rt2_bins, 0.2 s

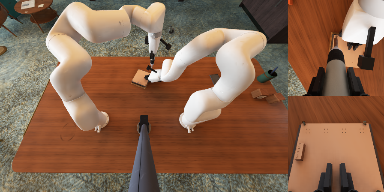R 413 -27 57, 31 71 -64, 92 -40 0, 10. L 467 -59 256, 0 0 -100, -96 26 0, 31. Camera -100 0 786, 42 0 -91, 0 -100 0

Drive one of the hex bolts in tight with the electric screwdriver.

0 128 128 128 128 128 128 226 128 128 128 128 128 128 255
